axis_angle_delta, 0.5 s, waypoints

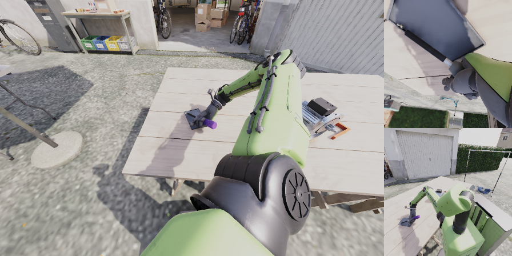R 389 -377 71, 28 95 10, -17 15 -97, 0, tips 26 63 118, 17 53 121, 6 38 71, -9 34 64. Base. Head -48 50. Camera 102 -58 538, 43 -48 -77, -74 -67 0

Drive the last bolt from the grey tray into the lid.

position: 0.3 0.2 -1.0; rotation: -0.96 0.14 0.25 3.0; thumb: -1.4 1.9 -1.3; index: 0.4 -2.1 -1.1; middle: 0.0 0.1 -0.3; ring: 0.0 0.3 -0.4
base: 0.0 0.0 0.0
head: 0.1 0.1
